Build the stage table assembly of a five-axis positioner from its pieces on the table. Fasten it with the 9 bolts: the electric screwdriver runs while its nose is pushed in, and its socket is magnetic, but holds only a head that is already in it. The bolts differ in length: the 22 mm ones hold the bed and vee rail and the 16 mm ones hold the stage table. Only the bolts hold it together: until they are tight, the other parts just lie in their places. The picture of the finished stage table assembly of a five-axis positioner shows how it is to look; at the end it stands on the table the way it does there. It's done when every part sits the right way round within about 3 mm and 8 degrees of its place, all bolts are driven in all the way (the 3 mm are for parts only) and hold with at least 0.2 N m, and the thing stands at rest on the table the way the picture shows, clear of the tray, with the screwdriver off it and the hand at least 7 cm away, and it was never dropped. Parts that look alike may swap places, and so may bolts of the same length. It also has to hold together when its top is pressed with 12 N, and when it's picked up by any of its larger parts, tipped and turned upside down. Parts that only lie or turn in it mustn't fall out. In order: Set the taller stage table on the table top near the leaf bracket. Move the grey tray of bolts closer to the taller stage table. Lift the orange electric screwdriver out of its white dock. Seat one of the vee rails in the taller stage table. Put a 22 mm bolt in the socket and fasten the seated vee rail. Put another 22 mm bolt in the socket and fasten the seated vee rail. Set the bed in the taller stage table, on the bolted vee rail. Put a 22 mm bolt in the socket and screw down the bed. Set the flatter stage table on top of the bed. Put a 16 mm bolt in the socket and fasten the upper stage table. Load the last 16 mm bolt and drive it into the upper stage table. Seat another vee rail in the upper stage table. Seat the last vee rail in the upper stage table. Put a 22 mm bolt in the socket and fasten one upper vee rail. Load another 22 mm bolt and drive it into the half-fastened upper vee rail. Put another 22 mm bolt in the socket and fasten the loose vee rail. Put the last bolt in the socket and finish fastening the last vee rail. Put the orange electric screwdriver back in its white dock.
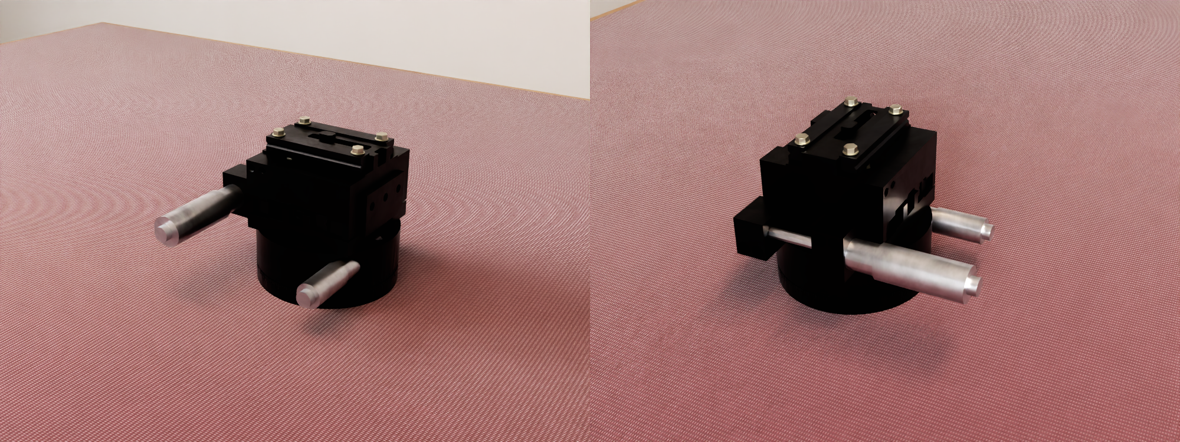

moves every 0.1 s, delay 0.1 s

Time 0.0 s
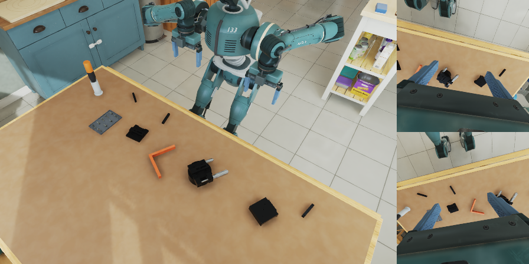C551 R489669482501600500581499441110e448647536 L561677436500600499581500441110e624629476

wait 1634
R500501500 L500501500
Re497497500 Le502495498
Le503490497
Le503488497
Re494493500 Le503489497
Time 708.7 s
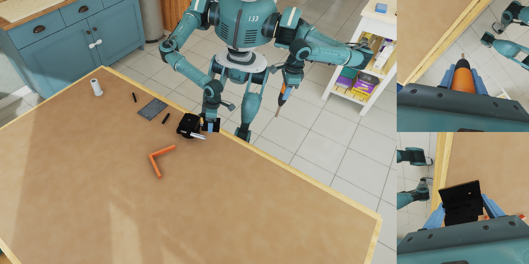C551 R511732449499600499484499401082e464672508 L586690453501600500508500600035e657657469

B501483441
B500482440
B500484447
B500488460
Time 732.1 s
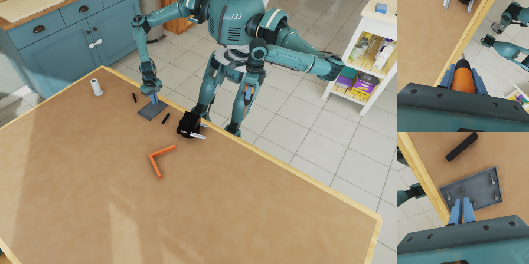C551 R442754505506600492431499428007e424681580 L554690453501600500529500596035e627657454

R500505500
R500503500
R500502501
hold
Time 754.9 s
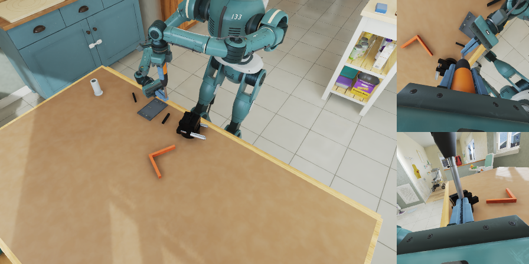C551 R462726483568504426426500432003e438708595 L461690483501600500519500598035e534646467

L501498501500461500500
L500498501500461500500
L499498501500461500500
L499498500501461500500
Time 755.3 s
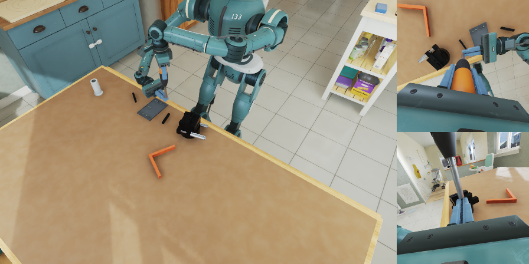C551 R462726483568503426426500432003e438708595 L461690483500600500462500593035e535645466

L500499500501461500500
L501499500500461500500
L501498500500461500500
L501499499500471500500
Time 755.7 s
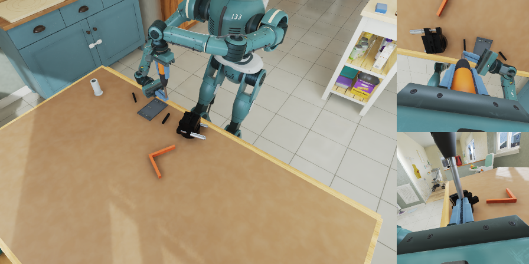C551 R462726483568503426426500432003e438708595 L461690483500600501417500556035e534644467

L500500500500491500500
L500500500500503500500
hold
hold
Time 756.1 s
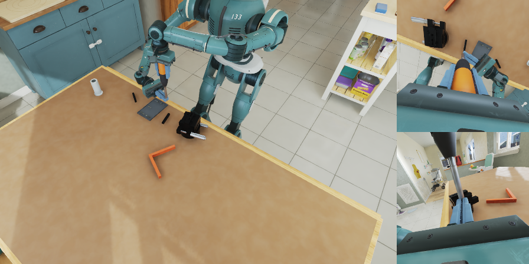C551 R462726483568504426426500432002e438708595 L461690483500600501410499544035e535644467

hold
hold
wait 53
R501500500500500500514
R501500500500500500511
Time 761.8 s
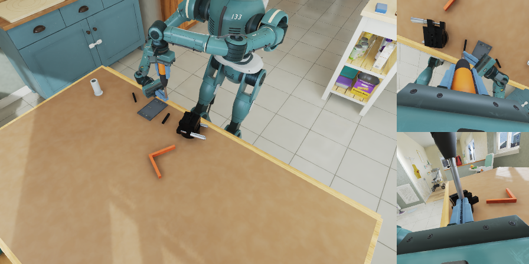C551 R462726483568503426426500432002e438708595 L461690483500600501410499544035e535644466

hold
R500500500
hold
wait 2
R496500505
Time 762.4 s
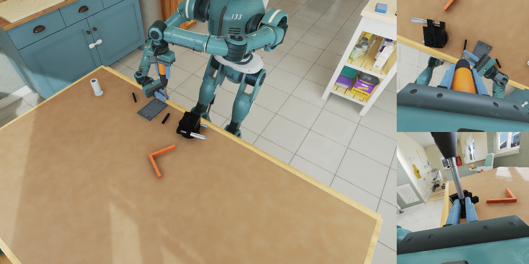C551 R462726483568503426426500432013e438708595 L461690483500600501410499544035e535644466

R490499511
R484500516506502497500
R481503519514504494503
R484507515524505491500 L502499498500503500500
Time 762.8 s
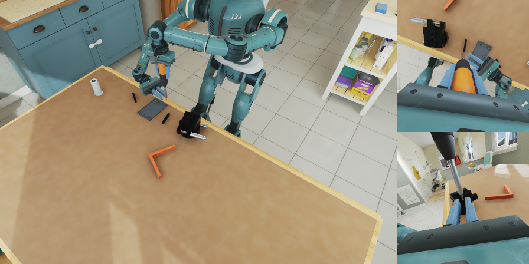C551 R457726488566506425425506434014e436706599 L461690483500600501410499544035e535644466

R489509508531507489496 L506499495500508500500
R492510504534509488500 L513500489500516500500
R493511504535511487496 L519503483500524500500
R493511504535513487500 L523506478500530500500
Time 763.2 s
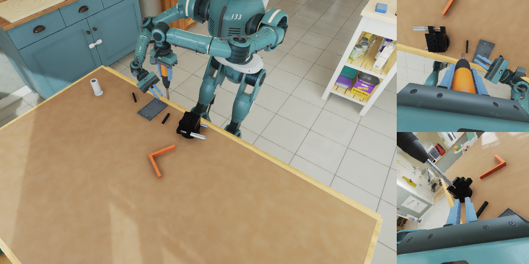C551 R453730491561530427423545455012e430695603 L465690479500600501419499559035e538644464

R493511504534514488500 L526507476500534500500
R493510505533517489500e488470491 L528507476500536499500
R493510505533519490500 L529507475500537499500
R492510505531521491503 L528508475500536500500
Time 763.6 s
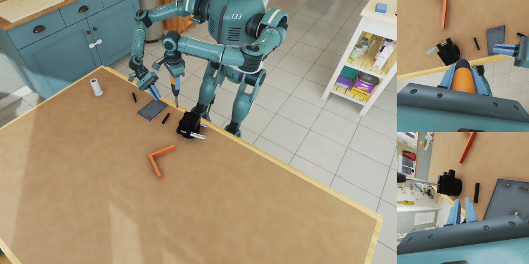C551 R449735493552556436428570503012e424683600 L477694469501600501459500591035e549647455

R492511504530523492500 L527508475500535500500
R492511503529525493497 L524505478500531500500
R493511504529527494500 L520504483500526500500
R493510504527528496500 L514503488500519500500
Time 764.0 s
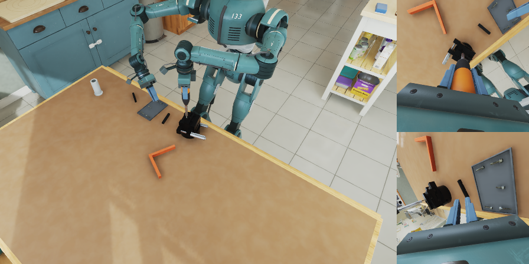C551 R446740494539577450447563556010e421673594 L488697459501600500507500600035e561650449

R493510504525529498500 L509502492500513499500
R494511504524531499500 L507501493499508499500
R494511503523533500500 L506500494499506499500
R493511503521533502500 L504500496499504499500
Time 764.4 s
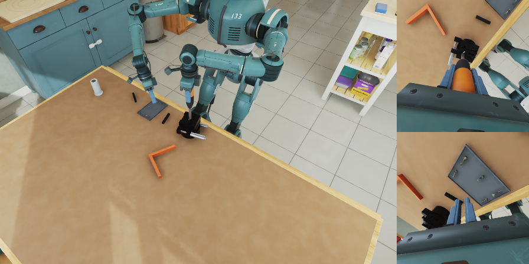C551 R443745496523592468483536592010e420667585 L492699456501600500526499597035e567651447

R493511504519534504500 L501499499
R493511504517535506500e505493472 L500499500500501500500
R494511504516534507503
R494510503514531507503
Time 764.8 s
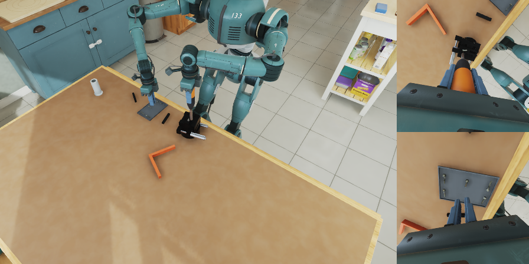C551 R439750498504599488530510595010e421665574 L492698455501600500529500596035e567651447

R495509503512527507500
R497507502509521506496
R498506502506515504500
R499505501504509502500
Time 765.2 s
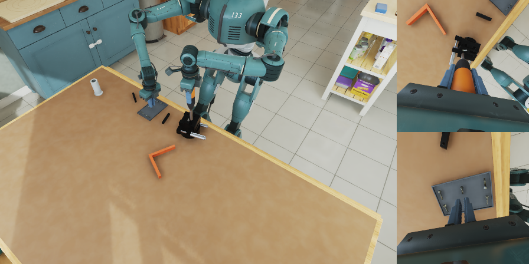C551 R437753499493600505562500578008e425665563 L493699455501600500529500596035e567651447

R499505501502504501500
R500505501
R500504500
R500502500500500500500
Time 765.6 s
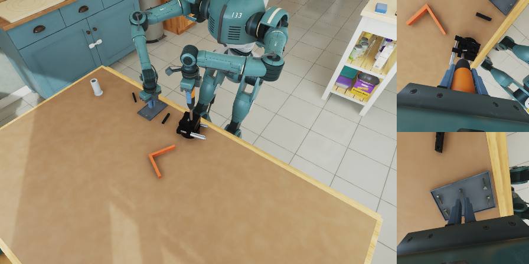C551 R437756499492599508567499574008e426667561 L492699455501600500529500596035e567651447

hold
hold
hold
hold
hold
hold
R500500500
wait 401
R500497500 L501496500
R500489500 L503488501
R501479500500499500500 L510482500
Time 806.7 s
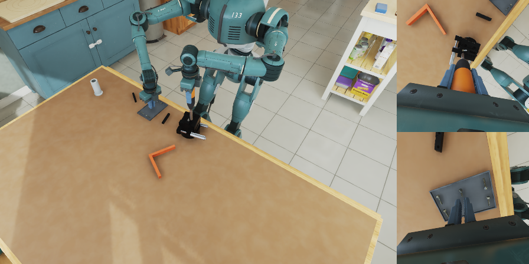C551 R437755499492599508567499574008e426666561 L493698455501600500529499596035e568650447

R503469498500496500500 L527484499
R509466492500489499500 L542489497
R520472483501478498500 L551494497
R528481477502469497505 L553497498
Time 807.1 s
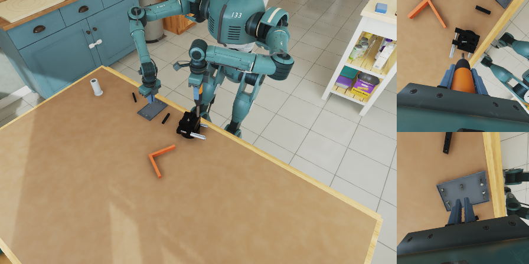C551 R438744498492599507561499580008e425661562 L503692455501600500529500596035e578648445

R530487475502465497500 L553497498
R530490477501464497500 L553497499
R530491477500464497500 L554497500
R529491477500464497500 L553497499
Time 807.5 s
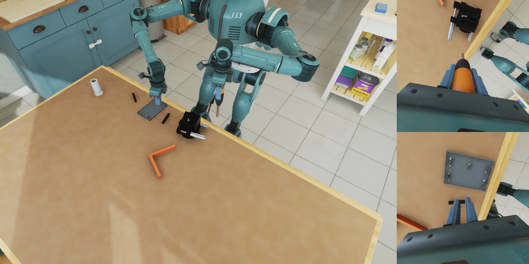C551 R451737487493600506515495599013e429659552 L526691454500600500529500596035e600650445

R529492477501464497500 L547497498500501499500
R530492476501464497500e518496476 L540498498
R531492476500463497500 L530499499
R531491476499463498504 L520498499
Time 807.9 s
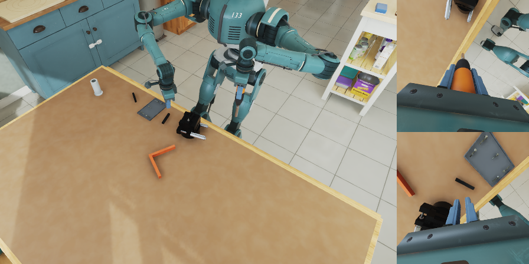C551 R465734477495600504461495592013e437659542 L547691454501600500530500595035e621652451

R530491476499464498500 L512498499
R530492476500465498500 L508498499
R530492477499464498500 L505498499
R527493479499467498500
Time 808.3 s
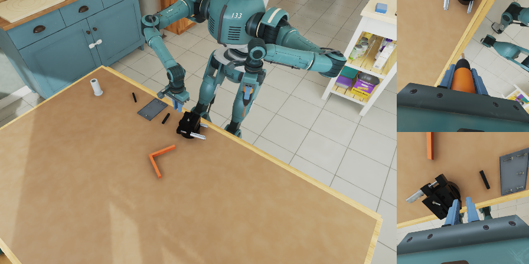C551 R478730467497600502419497558017e446658532 L553690453501600500530500595035e627652455

R522495482499473499500 L501499500
R517498486499479499500
R511501490499485499503
R506503494499491499500
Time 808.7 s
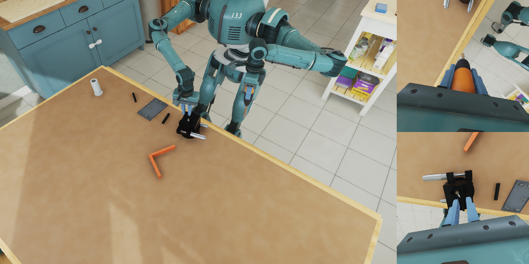C551 R489728459499600500401499517017e456659525 L554690453501600500530500595035e627652455

R503505497500496500500
R500505499500499500495
R499504500
R499503501
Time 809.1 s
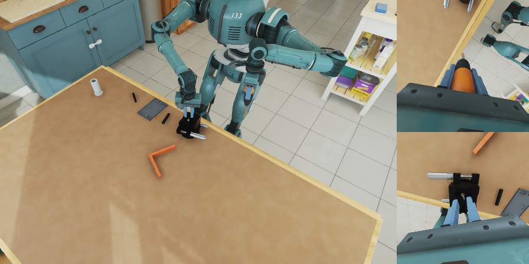C551 R490730457500600500401500511015e457661524 L554690453501600500530500595035e627652455

hold
R500500500
hold
hold
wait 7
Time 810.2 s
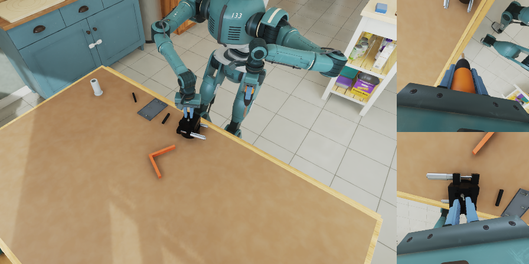C551 R490730457500600499401500511015e457661524 L554690453501600500530500595035e627652455

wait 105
R499502498
R499506496
R499508495
R499508496
R500507498
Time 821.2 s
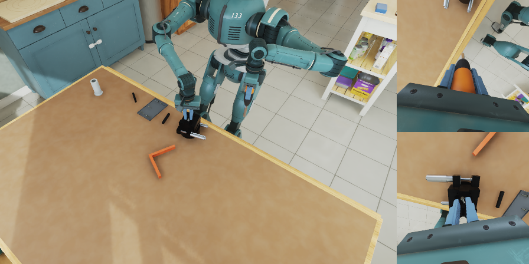C551 R490732456500600500401500511015e459662523 L554690453501600500530500595035e627652455

R500505500
R500503500
R500503500
hold
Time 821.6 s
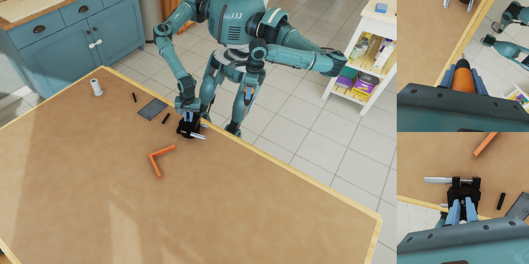C551 R490735455500600499401500511015e460664523 L554690453501600500530500595035e627652455

hold
R500500500500500500492
hold
hold
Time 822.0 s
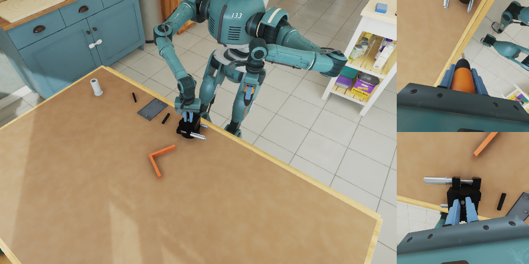C551 R490735455500600499401500511014e460664523 L554690453501600500530500595035e627652455

hold
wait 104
R500498501
R500495500
R498489500500499500500
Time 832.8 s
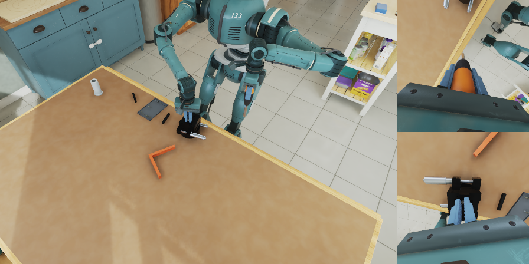C551 R490735455500600499401500511009e460663523 L554690453501600500530500595035e627652455

R495483503500497500500
R488482509500493501500
R474494519501485501500
R463506527502478501500
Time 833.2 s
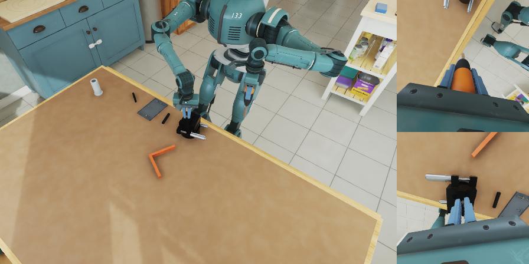C551 R487729457499600499400499506009e456660525 L554690453501600500530500595035e627652455

R458511531502475501500
R458511532502474501500
R458512532502474501500
R457513531502474501500
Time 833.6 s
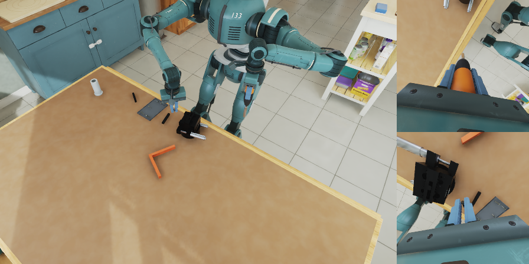C551 R470732470497600501405498470009e442660536 L554690453501600500530500595035e627652455

R457512532503474501500
R458512532503474501500
R460516531503476501500e482500529
R465522527502479501500 Le501496501
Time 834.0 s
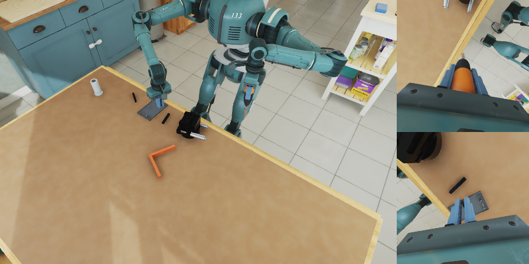C551 R451738484495600503424498436009e431661550 L554690453501600500530500595035e627652455

R476529519502485500500
R487532511501492500500
R495528504
R498520500
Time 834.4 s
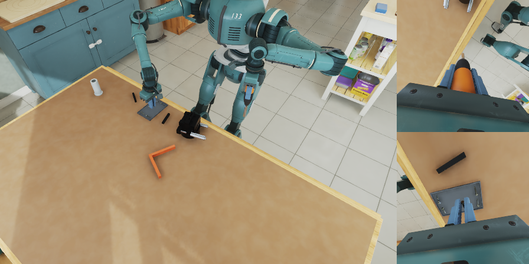C551 R440750492494600504440500420009e427665557 L554690453501600500530500595035e628651455

R500513499
R500508499
R500504499
R500502500
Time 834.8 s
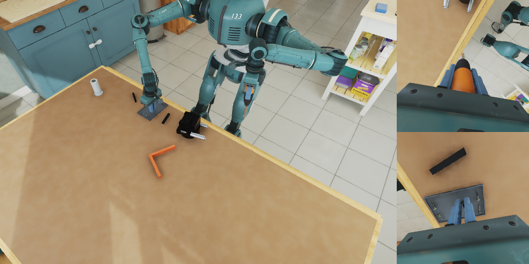C551 R440756492494600504441499420009e428668556 L554690453501600500530500595035e628651455

hold
R500500500500499500500
hold
hold
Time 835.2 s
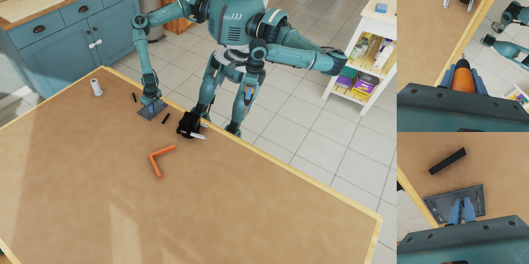C551 R440757492494600504441499419009e429669555 L554690453501600500530500595035e628651455

hold
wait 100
R500502500
R500505500
R500507500
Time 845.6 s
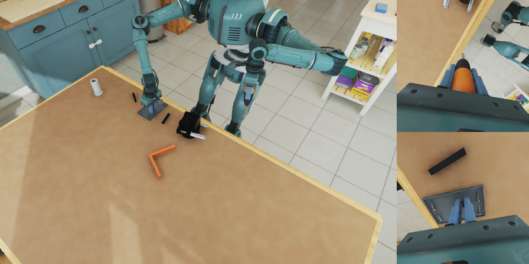C551 R440757492494600504441499419009e429669555 L554690453501600500530500595035e628651455

R500507500
R499505500
R499504500
hold
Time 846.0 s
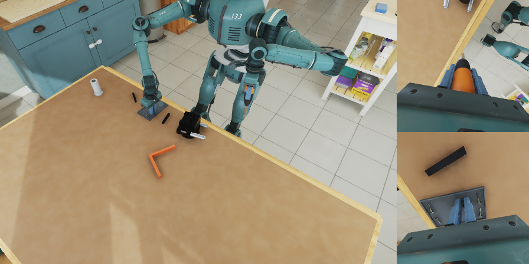C551 R439760492493600504441499419009e429671555 L554690453501600500530500595035e628651455

hold
R500502501500500500504
hold
hold
R500500500
